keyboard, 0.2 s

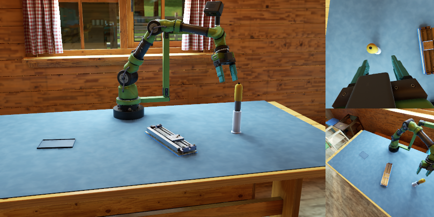R 306 317 1604, 20 91 -37, -86 -1 -50, 66. Camera 570, 0 28 96, 100 0 0

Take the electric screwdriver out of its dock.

> d21 f11 s6 k4 q2 l2
